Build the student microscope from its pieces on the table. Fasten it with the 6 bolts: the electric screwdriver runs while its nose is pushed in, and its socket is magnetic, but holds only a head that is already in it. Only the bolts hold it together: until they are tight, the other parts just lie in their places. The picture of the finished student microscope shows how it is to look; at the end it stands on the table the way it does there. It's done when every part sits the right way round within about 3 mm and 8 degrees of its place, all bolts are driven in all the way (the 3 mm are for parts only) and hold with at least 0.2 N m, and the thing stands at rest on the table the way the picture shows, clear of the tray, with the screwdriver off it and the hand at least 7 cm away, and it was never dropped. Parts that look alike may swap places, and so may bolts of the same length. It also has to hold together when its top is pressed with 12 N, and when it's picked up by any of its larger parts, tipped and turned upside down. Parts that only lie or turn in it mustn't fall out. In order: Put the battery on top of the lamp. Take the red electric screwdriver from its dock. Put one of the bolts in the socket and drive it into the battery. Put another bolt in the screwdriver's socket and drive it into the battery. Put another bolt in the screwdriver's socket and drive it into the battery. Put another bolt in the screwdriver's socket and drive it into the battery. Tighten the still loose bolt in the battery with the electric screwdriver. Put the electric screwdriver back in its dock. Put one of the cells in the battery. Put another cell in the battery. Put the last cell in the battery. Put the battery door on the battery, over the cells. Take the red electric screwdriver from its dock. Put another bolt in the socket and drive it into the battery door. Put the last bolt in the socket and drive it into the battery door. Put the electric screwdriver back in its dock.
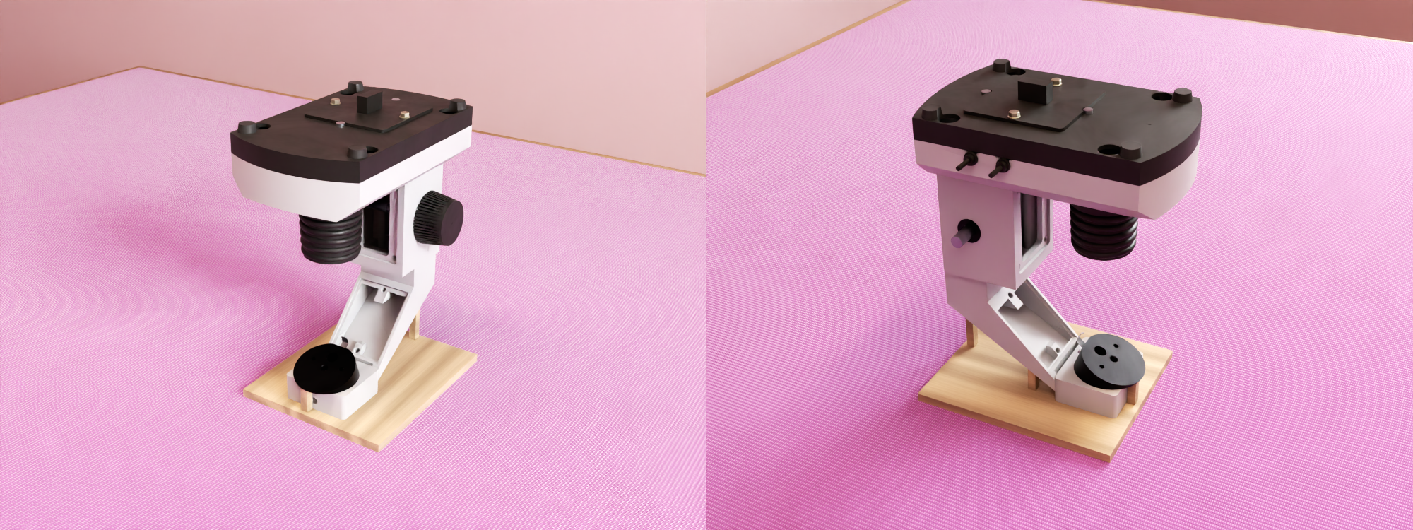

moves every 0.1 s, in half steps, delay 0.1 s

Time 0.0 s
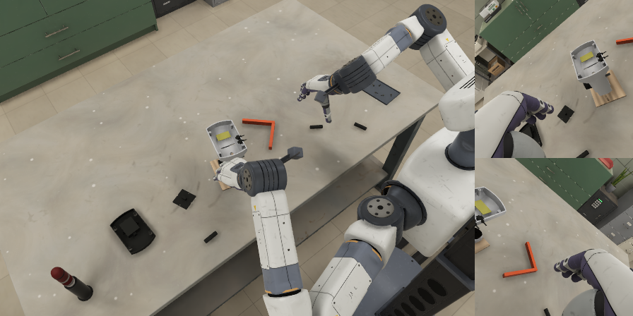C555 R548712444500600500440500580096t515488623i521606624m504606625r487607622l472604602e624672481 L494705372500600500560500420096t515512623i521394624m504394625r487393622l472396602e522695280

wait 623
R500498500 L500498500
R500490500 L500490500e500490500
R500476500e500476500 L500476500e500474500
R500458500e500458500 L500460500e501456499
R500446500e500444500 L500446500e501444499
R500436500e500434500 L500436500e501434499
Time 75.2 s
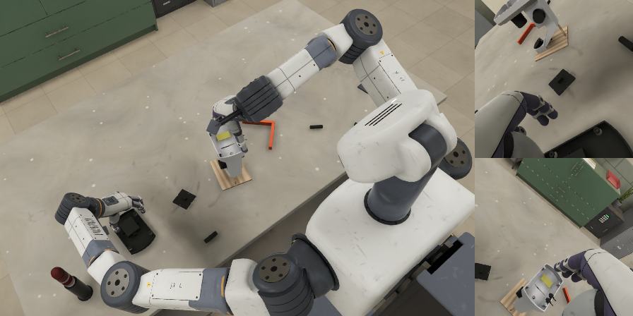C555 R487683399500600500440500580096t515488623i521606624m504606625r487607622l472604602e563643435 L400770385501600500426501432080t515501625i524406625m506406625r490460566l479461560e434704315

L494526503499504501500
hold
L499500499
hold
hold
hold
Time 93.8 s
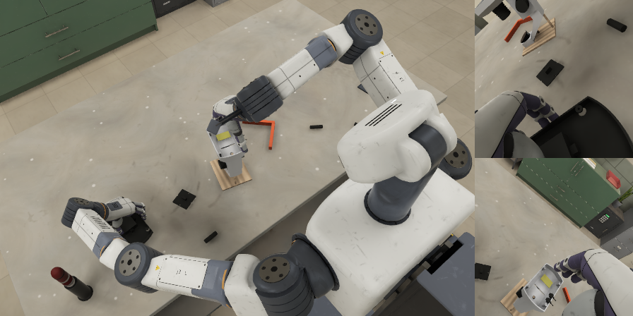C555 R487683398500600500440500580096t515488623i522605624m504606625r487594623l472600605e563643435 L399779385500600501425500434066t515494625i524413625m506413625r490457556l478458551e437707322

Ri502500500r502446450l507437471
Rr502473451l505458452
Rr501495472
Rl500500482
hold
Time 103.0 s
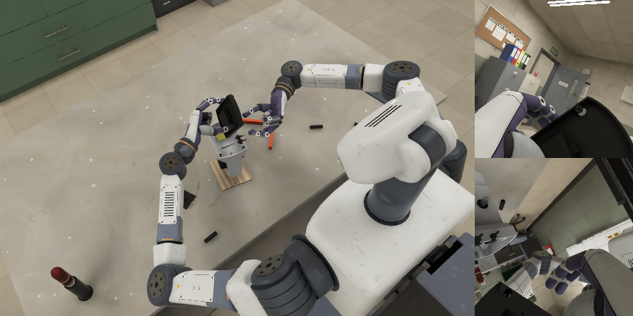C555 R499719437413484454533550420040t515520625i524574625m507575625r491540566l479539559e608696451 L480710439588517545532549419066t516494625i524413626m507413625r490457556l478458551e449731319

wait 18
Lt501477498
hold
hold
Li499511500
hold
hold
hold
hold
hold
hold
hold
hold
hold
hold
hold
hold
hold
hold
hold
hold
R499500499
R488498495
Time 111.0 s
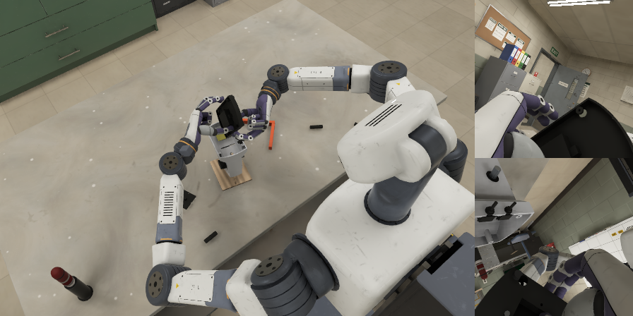C555 R488717432412484455532550419021t515530624i524565625m507566625r489543556l478542551e599695451 L480710439588517545532549419078t515500624i524407626m507407625r490460559l478459552e449730319

Rm499492497 Lr500500503l501502505
L497500497r500500502l500501504
L493498496l500500503
L484496491r500500502
L472494486r500500502l500500501
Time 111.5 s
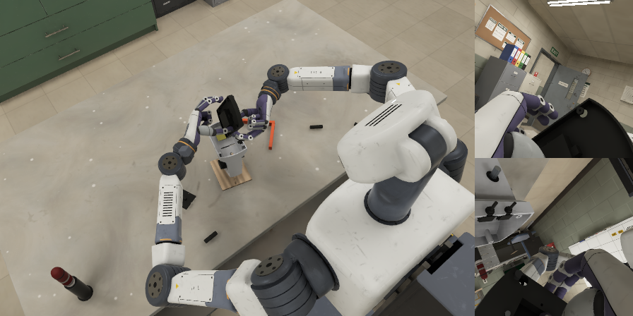C555 R488717432412484455532550419021t515530624i524565625m506566625r489543556l478542551e599695451 L479710438588517545532549419079t515500624i524407626m507406625r490459563l478461559e448729318

L459492479r500500502
L451492474r500500502
L461492478r500500502
hold
hold
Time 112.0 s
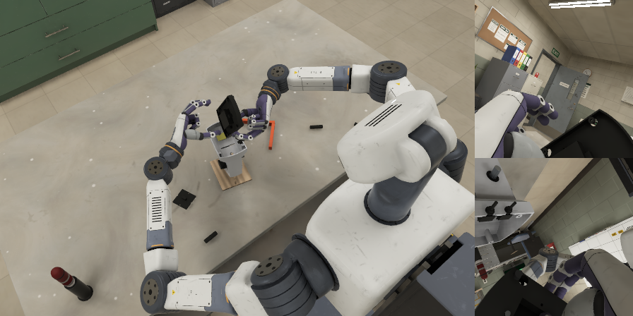C555 R487717432412484455532550419021t515530624i524565625m506566625r489543556l478542551e599695451 L470708434588517545532549419079t515500624i524407626m507406625r490460566l478461559e446728314

hold
hold
hold
hold
hold
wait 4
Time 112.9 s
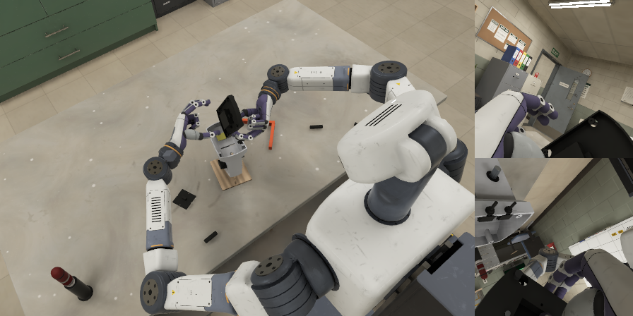C555 R488717432412484455532550419021t515530624i523565625m506566625r489543556l478542551e599695451 L470708434588517545532549419079t515500624i524407626m507406625r490460566l478461559e446728314

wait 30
Rt501518494
hold
hold
hold
hold
Ri498488496
hold
hold
R500500500497506500500 L491496498497502503500
R499500499496516499500i499489497m500492497 L478488494492504506500
R499498499491528495500t501519494 L463478493485508514500
R499492499487542494500 L450474496478512518500
R493488502481552491500 L443486500473516521500
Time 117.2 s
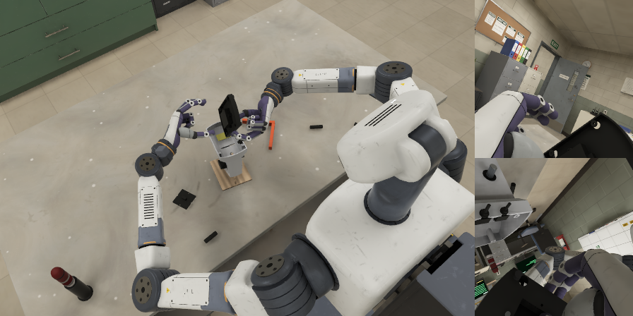C555 R487716432406484471519545413021t514530624i524565625m506566625r489543556l478542551e606696451 L464705433588527538524544414079t515500624i524407626m507406625r490460566l478461559e441719315

R488486508477556490500 L445514504470516521500
R479482514473556489500 L451548507471518520500e485448543
R473478518470558489500 L454578509470518519500
R467474522467556492500 L461596508470520519500
R465472527464554492500 L468606506471520517500
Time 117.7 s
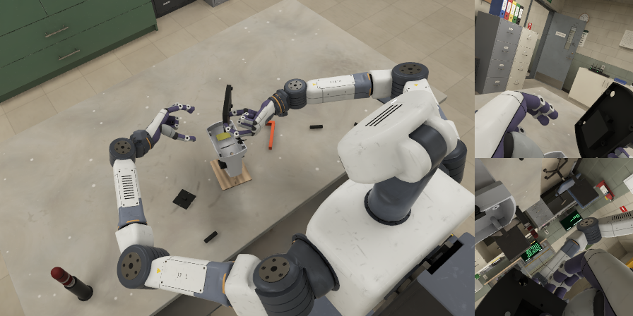C555 R481712437402492520479524405021t514530624i524565625m506566625r489543556l478542551e614697450 L452718433586548516505524403079t515500624i524407626m507406625r490460566l478461559e438708326

R463472529461552492500 L478602504471520517500
R460472529460550491500 L482596502471520517500
R458474529457546491500 L487572502472520516500
R456476531453544490500 L492546500478518512500
R458480529451542488500 L496520502483512509500
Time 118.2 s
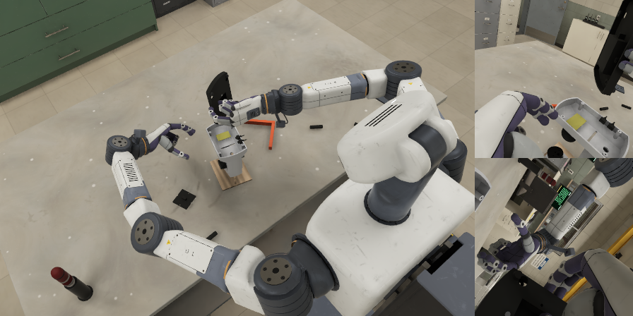C555 R472707446418512556443495418021t514530624i524565625m506566625r489543556l478542551e606694451 L448738433581558490487502401079t515500624i524407626m507406625r490460566l478461559e445704344

R462484525450538487500 L499508501492506506500
R467490519447534487500e448478501
R471498514444530485500
R478508510444526482500
R485516502442520478500
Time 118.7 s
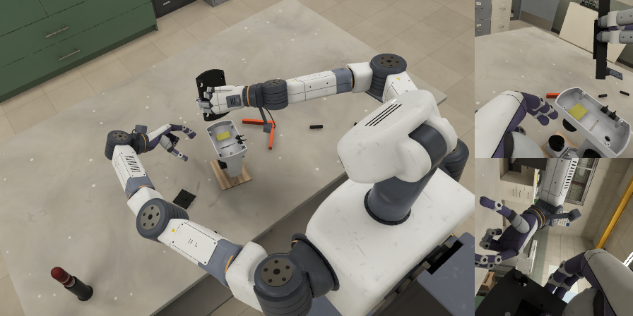C555 R466707451439548562422473444021t514530624i524565625m506566625r489543556l478542551e594688452 L448739433579560486484498401079t515500624i524407626m507406625r490460566l478461559e447702348

R493524496443514473500
R499532489443510470500
R503538481447506466500
R506544478448502462500
R506546478451498459500e461470492
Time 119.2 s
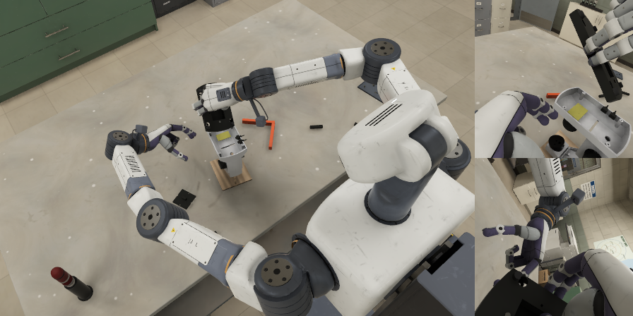C555 R466717447460585536411474464021t514530624i524565625m506566625r489543556l478542551e587674452 L448739433579560486484498401079t515500624i524407626m507406625r490460566l478461559e447702348

R509546478454496456500 Le497498497
R509544478458492451500
R507542480463488451500
R505530483471488460500
R506534484483492474500t502518494
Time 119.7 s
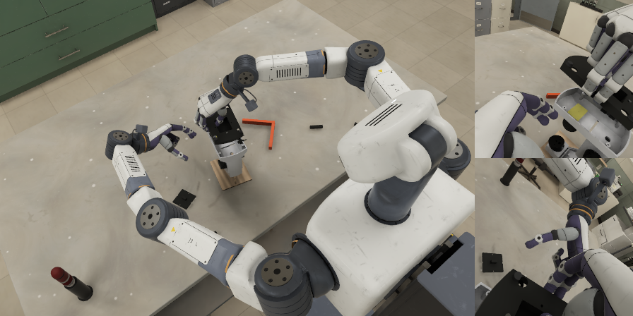C555 R469727442494600504407496463021t514530624i524565625m506566625r489543556l478542551e575677448 L448739433579560486484498401079t515500624i524407626m507406625r490460566l478461559e446701348

R508528488492498488500e484506494
R504514496498500496500 Le499500499
Rt503519494e499496499
Le494514495
Re500490500
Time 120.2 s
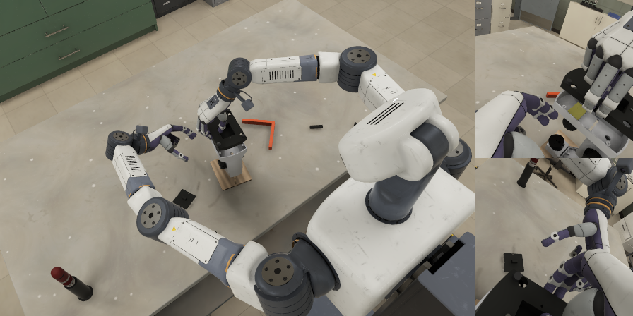C555 R470731440500600500408500462021t514530624i524565625m506566625r489543556l478542551e573678448 L448739433579560486484498401079t515500624i524407626m507406625r490460566l478461559e447700348

Le494512495
R500494500500500500500
hold
hold
hold
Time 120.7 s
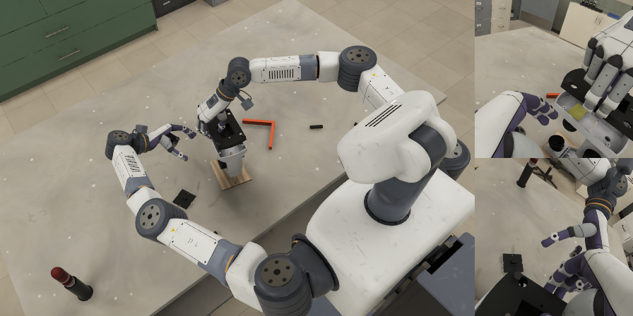C555 R470731440500600500408500462021t514530624i524565625m506566625r489543556l478542551e573678448 L448739433579560486484498401079t515500624i524407626m507406625r490460566l478461559e446701347

hold
hold
hold
hold
hold
R500500500
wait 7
Ri498489496
hold
hold
Rt503519494
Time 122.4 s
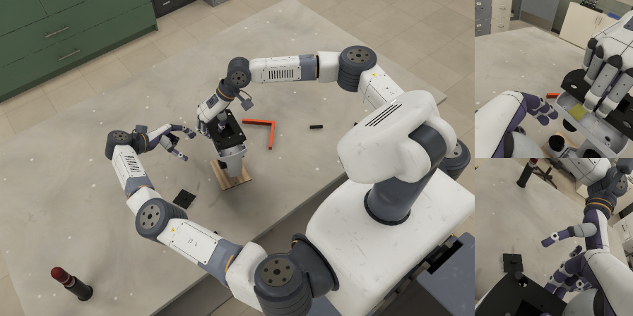C555 R470731440500600500408500462021t514529624i523565625m506566625r489543556l478542551e573679448 L448739433579560486484498401079t515500624i524407626m507406625r490460566l478461559e446701347

Ri499489497
hold
hold
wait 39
Rm500491496
hold
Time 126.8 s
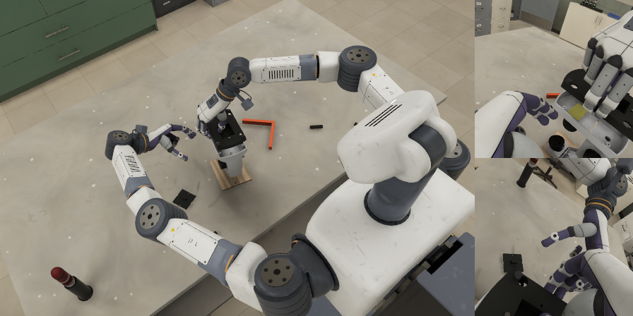C555 R470731440500600500408500462021t515529624i523565625m506565625r489543556l478542551e573679448 L448739433579560486484498401079t515500624i524407626m507406625r490460566l478461559e446701347

hold
Rt502519494m499492497
hold
hold
hold
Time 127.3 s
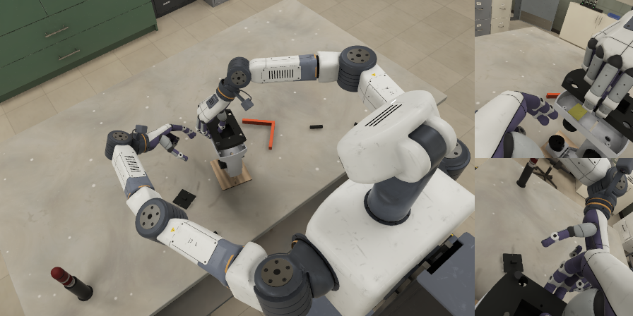C555 R470731440500600500408500462021t515529624i523565625m506565624r489543556l478542551e573679448 L448739433579560486484498401079t515500624i524407626m507406625r490460566l478461559e446701347

hold
hold
hold
hold
hold
hold
Rt501519494
hold
hold
hold
hold
hold
hold
hold
hold
hold
Rt502519494
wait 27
Rm500493497
hold
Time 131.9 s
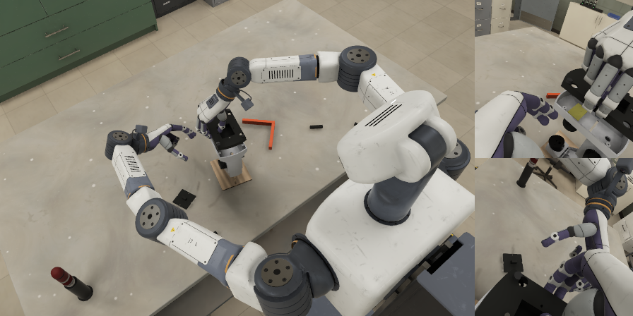C555 R470731440500600500408500462021t514529624i523565625m506565624r489543556l478542551e573679448 L448739433579560486484498401079t515500624i524407626m507406625r490460566l478461559e446701347

hold
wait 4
Rt503519494
hold
hold
hold
